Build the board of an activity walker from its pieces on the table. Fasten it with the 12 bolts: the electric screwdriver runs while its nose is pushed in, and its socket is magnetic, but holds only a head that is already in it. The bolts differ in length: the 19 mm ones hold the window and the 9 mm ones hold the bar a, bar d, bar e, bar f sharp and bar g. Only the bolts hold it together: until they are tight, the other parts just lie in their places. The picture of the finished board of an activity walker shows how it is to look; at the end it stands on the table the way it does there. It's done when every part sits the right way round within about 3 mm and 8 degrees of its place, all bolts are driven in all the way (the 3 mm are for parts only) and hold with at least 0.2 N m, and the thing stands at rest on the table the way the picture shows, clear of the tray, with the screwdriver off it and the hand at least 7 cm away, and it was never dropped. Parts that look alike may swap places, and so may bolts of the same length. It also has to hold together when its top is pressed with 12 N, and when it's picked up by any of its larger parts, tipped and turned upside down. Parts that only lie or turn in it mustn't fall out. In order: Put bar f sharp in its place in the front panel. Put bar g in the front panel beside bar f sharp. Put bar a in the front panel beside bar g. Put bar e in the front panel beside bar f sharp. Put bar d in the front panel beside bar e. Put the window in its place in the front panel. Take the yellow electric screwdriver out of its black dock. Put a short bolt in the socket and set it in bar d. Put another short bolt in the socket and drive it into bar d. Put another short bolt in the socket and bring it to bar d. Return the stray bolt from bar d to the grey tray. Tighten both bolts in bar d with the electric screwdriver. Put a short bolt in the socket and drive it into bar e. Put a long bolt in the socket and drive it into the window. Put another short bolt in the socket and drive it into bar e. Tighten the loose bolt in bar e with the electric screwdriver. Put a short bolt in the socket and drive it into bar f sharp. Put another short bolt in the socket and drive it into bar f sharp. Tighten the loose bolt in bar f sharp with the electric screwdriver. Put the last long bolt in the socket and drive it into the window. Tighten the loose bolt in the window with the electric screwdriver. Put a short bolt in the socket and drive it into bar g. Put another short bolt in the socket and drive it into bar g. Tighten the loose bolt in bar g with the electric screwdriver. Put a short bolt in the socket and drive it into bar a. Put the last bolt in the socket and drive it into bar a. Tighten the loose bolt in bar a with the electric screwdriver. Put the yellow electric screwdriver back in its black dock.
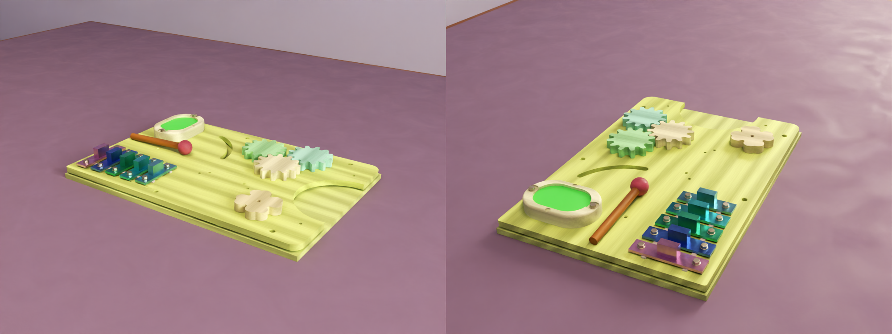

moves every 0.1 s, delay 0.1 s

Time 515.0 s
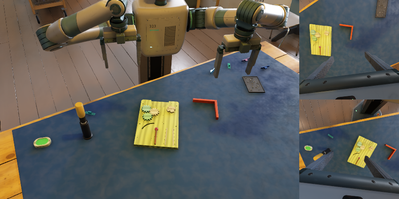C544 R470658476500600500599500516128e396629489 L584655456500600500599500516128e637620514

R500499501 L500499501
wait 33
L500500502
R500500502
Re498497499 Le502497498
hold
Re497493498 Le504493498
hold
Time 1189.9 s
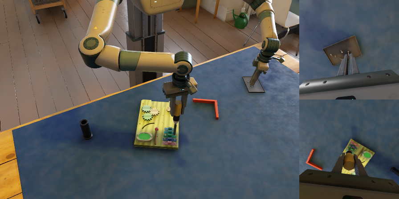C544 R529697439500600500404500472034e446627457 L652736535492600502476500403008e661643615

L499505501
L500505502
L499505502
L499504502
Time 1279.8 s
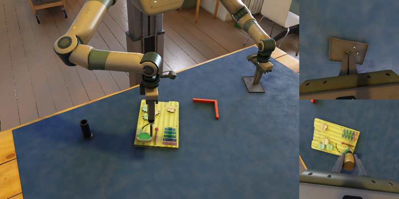C544 R501696436501600499504499400034e420631467 L661741542508600502469500595002e642668625

hold
R500500502
R500499502
hold
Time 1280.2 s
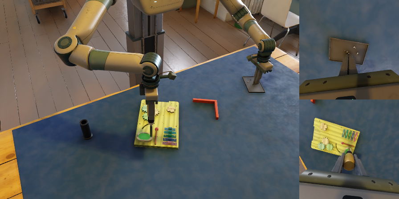C544 R501696436501600499504499400034e420631467 L661741542508600502469500595002e642668625

R499499501
hold
hold
R500499501
R500499501
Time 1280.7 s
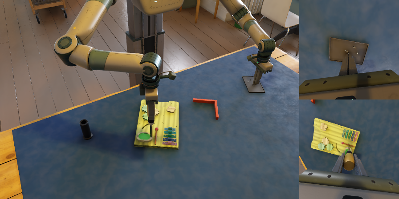C544 R501696437501600499504499400034e420631467 L661741542508600502469500595002e642668625

hold
R499498501
hold
hold
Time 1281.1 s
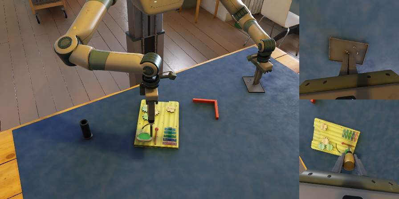C544 R501696437501600500504499400034e420631467 L661741542508600502469500595002e642668625

hold
hold
hold
hold
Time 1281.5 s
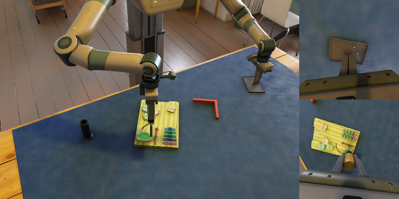C544 R501696437501600499504499400034e420631467 L661741542508600502469500595002e642668625

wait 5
R500499501
R500501501
R500502501
R499504501
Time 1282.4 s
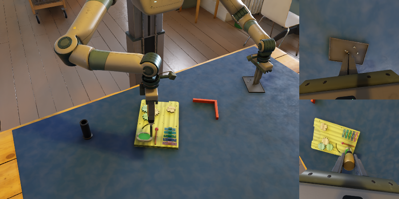C544 R501696437501600499504499400034e420631467 L661741542508600502469500595002e642668625

hold
hold
R499503500
R500503501
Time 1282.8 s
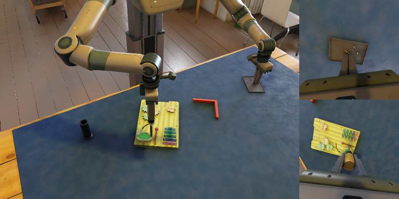C544 R501697437501600500504500400034e420631467 L662741543508600502469501595002e642668625

hold
R499503500
R498504501
hold
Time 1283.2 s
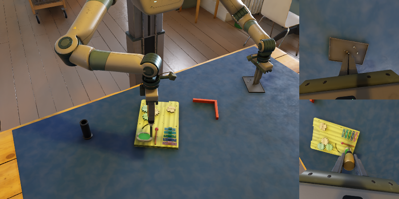C544 R500697437500600499504499400034e420631467 L661741542508600502469500595002e642668625

R500504500
hold
hold
hold
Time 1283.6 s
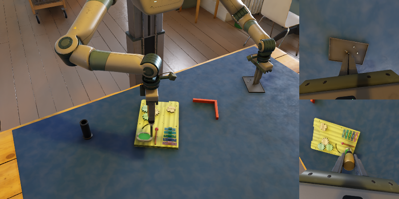C544 R501697437501600499504499400034e420632467 L662741543508600502469501595002e642668625

R499503501
hold
hold
hold
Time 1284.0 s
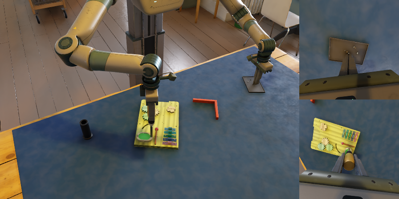C544 R501698437501600500504500400034e420632467 L662741543508600502469501595002e642668625

R499503501
R499504500
hold
hold
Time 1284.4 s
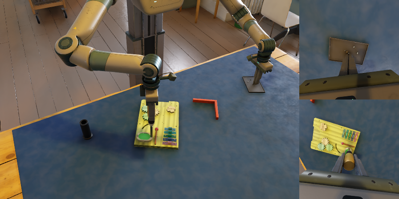C544 R501698437501600500504500400034e420632467 L662741543508600502469501595002e642668625

hold
hold
R498503501
hold
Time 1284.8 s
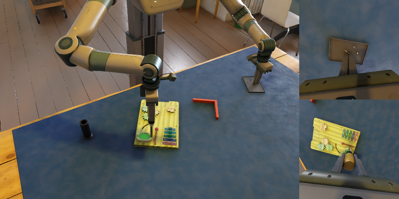C544 R501698437501600500504500400034e420632467 L662741543508600502469501595002e642668625

R498504501
hold
hold
hold
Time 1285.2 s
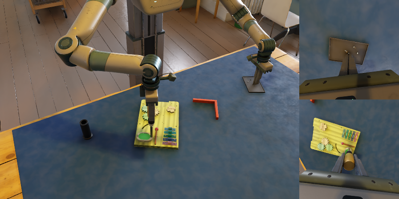C544 R501698437501600500504500400034e420632467 L662741543508600502469501595002e642668625

hold
R499504501
hold
hold
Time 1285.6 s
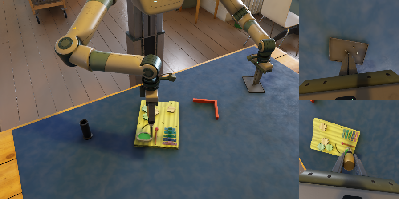C544 R501699437501600500504500400034e420632467 L662741543508600502469501595002e642668625

hold
hold
hold
R499504500
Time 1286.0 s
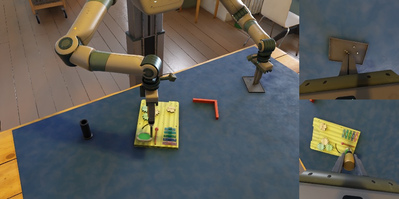C544 R501699437501600500504499400034e420632467 L662741543508600502469501595002e642668625

hold
hold
hold
R498504501
